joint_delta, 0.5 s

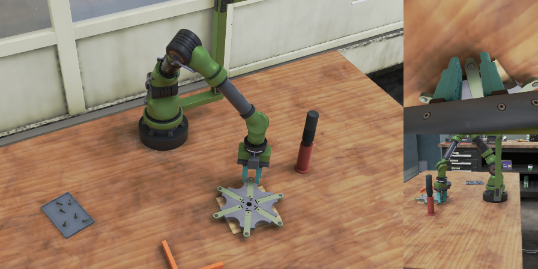R joints 9 32 43 120 -51 47 81, 329 152 27, 5 -3 -100, 56 83 0, 29. Camera 1294 -541 1290, -65 35 -68, 45 89 3

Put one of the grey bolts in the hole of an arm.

R514483516497518520474501
